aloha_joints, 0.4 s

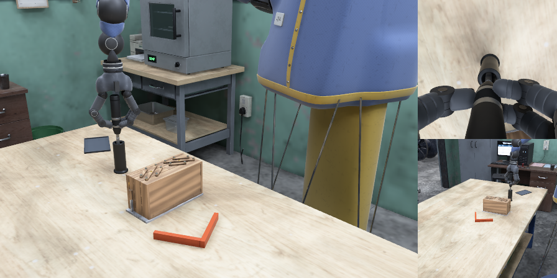R joints 111 31 -125 113 -57 6 -10, 704 -128 158, 3 7 -100, -100 1 -3, 15, tips 0 -23 159, 15 15 158, -15 14 160. Torso joints 714. Base. Camera 939 1100 593, -39 -85 -37, -91 41 0
[1.938, 0.541, -2.190, 1.981, -0.996, 0.103, -0.178, 0.10, 0.000, -0.023, 0.159, 0.015, 0.015, 0.158, -0.015, 0.014, 0.160, 0.714, 0.000, 0.000, 0.000]

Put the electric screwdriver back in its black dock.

[1.906, 0.539, -2.196, 1.974, -0.982, 0.070, -0.185, 0.00, 0.000, -0.012, 0.153, 0.015, 0.006, 0.154, -0.015, 0.005, 0.156, 0.714, 0.000, 0.000, 0.000]
